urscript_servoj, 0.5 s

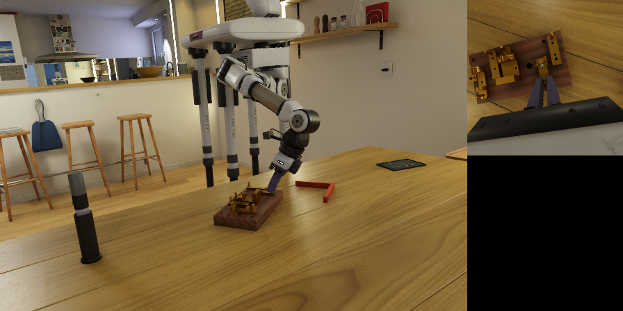R joints 66 106 -119 83 -80 90 158, 657 -347 57, -39 -25 -89, -54 84 0, 9. Torso joints 592. Base. Camera 1423 -922 399, -84 49 -24, 52 85 -7
servoj([1.1476, 1.8566, -2.0741, 1.4564, -1.3884, 1.5737, 2.7588])
rq_move(235)
set_torso([0.592])
set_base([0.000, 0.000, 0.0000])

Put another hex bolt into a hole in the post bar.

servoj([1.1766, 1.9107, -2.0326, 1.5139, -1.3647, 1.5798, 2.7431])
rq_move(215)
set_base([0.000, 0.000, -0.0001])
